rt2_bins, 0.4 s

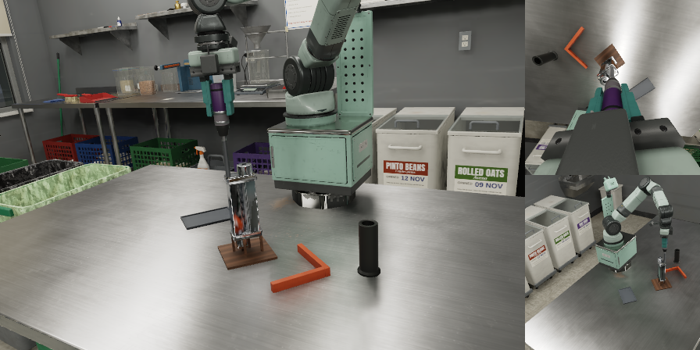R 433 -39 353, 0 0 -100, 35 -94 0, 32. Camera 1164 505 480, -81 -50 -29, -50 86 -9

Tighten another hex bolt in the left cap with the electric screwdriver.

0 128 128 128 128 128 128 196
